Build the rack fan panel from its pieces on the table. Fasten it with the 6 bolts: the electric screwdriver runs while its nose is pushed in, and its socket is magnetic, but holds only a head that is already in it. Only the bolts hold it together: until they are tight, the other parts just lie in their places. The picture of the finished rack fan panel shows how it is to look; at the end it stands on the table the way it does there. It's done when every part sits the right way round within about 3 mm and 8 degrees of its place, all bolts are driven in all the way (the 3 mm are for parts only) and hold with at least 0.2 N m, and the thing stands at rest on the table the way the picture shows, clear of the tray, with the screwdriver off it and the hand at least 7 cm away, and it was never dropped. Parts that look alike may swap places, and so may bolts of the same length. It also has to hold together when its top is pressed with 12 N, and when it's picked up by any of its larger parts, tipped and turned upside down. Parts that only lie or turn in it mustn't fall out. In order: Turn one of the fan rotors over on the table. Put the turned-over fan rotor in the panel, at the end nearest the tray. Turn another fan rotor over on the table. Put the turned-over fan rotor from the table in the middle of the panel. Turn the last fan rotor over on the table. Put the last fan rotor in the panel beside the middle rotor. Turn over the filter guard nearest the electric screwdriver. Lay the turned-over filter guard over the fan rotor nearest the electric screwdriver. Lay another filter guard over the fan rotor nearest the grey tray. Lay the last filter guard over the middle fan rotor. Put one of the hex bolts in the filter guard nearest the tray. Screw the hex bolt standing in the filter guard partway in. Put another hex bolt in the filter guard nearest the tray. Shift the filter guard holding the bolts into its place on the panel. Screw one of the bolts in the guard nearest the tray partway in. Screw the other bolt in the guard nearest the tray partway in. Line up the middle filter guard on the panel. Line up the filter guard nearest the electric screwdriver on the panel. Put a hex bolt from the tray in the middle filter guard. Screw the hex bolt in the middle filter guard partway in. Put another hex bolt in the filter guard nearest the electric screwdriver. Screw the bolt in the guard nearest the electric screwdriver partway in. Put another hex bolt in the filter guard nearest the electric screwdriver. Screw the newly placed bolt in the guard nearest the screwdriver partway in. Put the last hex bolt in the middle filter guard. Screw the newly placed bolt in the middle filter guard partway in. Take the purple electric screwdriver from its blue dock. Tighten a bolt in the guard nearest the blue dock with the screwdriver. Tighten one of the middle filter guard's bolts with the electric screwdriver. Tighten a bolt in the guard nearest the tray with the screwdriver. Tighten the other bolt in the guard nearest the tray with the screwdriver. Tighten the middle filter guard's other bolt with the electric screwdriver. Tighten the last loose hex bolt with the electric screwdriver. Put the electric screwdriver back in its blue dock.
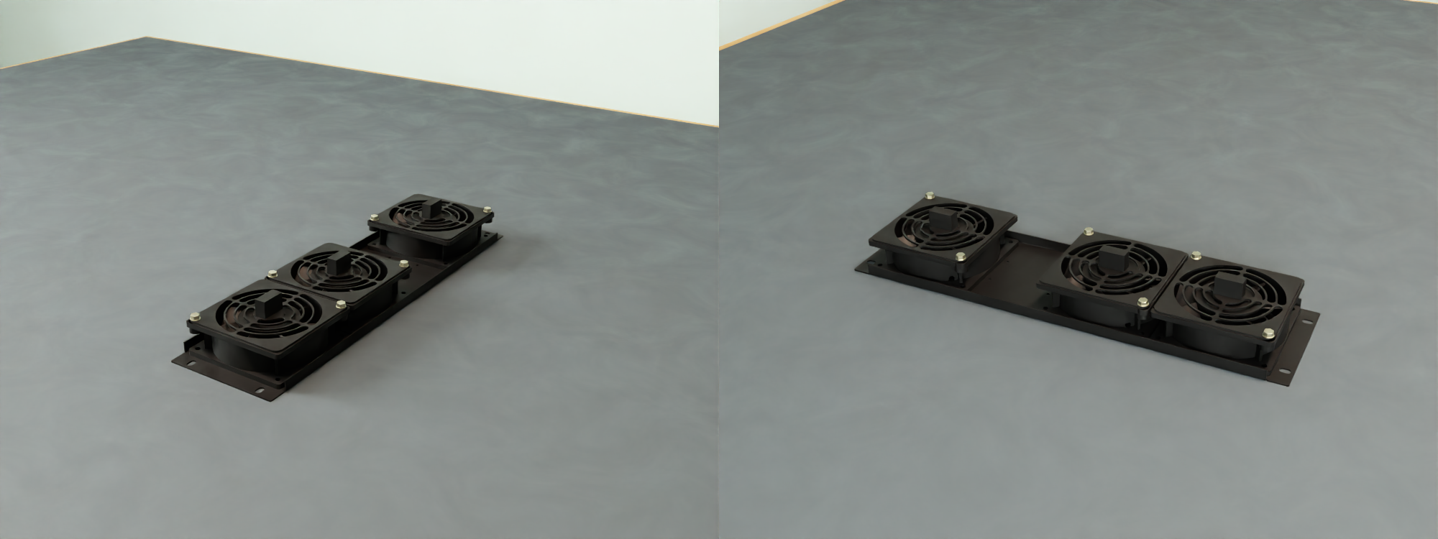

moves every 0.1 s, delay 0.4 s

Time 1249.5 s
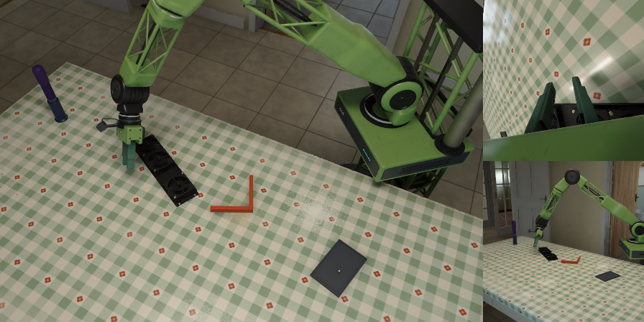C551 R411753443488579440447546571031e486611487

R488510450494503520500
R489512450497504521500
R490513451500505522500
R491513455502505520500
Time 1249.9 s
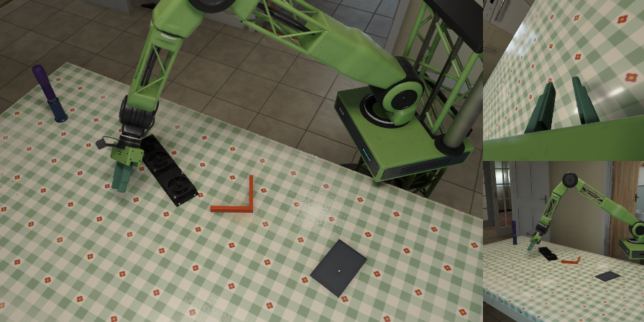C551 R407754421472561426433543561031e483617477

R493513461503505518500
R495510472503505514500
R497508481503504509500
R499504490
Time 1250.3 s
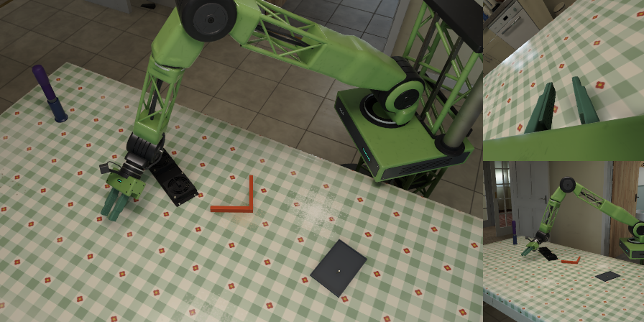C551 R402758400452547426426524563031e481626460

hold
R500500499500500501500
hold
hold
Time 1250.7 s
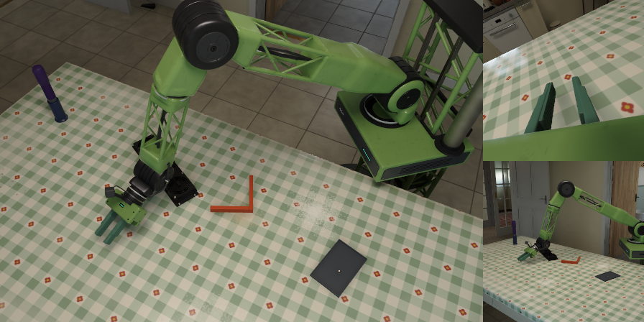C551 R400762388440540431426507567031e481633447

hold
B498501499
B495504499
B490509498
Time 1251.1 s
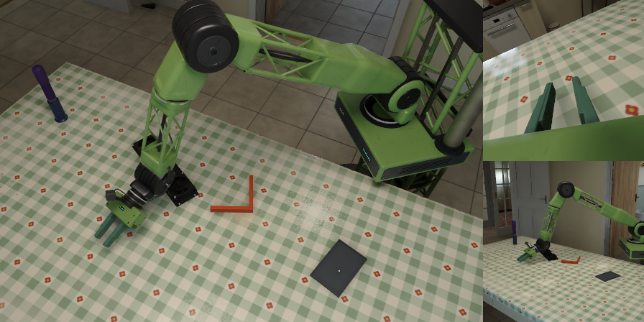C551 R399763386438539432427504568031e481634446

B486513496
B482516494
B478519494
B474523493
B469526492
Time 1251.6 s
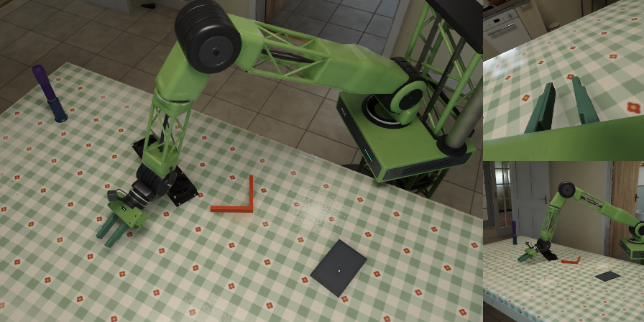C551 R401763385438539432427504568031e483634445

B466528491
B463531490
B459534489
B456536488
